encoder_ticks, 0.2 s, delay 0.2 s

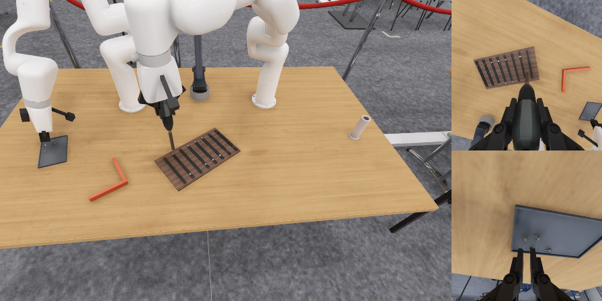R joints 34 -24 -94 154 -82 24 -104, 300 -623 810, 14 -29 -95, 90 44 0, 10. L joints 28 30 29 65 -14 89 77, 471 -109 1073, -1 2 -100, 38 -93 -2, 30. Camera 1005 -18 1514, -63 11 -77, 11 99 6
2433,1775,982,3803,1119,2320,870,10,2370,2394,2377,2784,1889,3063,2919,30

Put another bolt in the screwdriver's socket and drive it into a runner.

2486,1776,918,3796,1072,2308,908,10,2371,2395,2377,2780,1889,3066,2918,0
